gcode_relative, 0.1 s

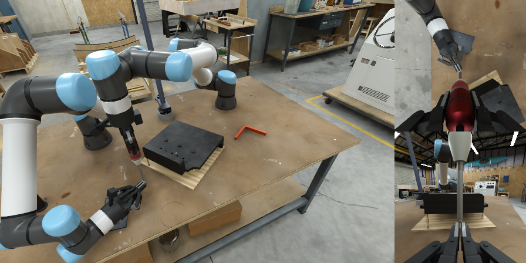R 552 -260 90, -50 87 0, 87 50 0, 3. L 540 -239 289, 0 0 -100, -100 -7 0, 37. Camera 1076 -218 724, -72 29 -63, 41 91 -5

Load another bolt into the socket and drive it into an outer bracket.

T1 G91 G1 X0.4 Y3.1 Z0.0
T2 G91 G1 X0.0 Y0.0 Z0.0 A0.0 B0.0 C0.0 S27.1
